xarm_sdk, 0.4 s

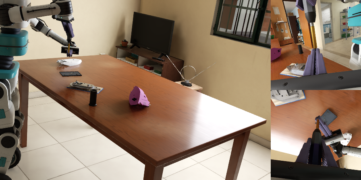R 404 174 320, 34 33 -88, -69 72 1, 29. L 400 176 178, -10 -100 -2, -100 10 0, 2. Base. Camera 335 -2084 726, 24 92 -32, 97 -21 12
right.set_servo_cartesian([403.9, 174.2, 320.4, 179.5, 28.5, -136.4])
right.set_gripper_position(192)
left.set_servo_cartesian([399.8, 175.6, 178.4, 169.4, -89.1, -84.9])
left.set_gripper_position(11)
base.move(0.0, 0.0, 0.0)

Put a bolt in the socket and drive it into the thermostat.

right.set_servo_cartesian([403.1, 172.2, 313.9, 179.9, 27.6, -136.3])
right.set_gripper_position(126)
left.set_servo_cartesian([398.3, 175.4, 173.2, 121.6, -89.9, -37.1])
left.set_gripper_position(0)
base.move(-0.1, 0.0, 0.0)
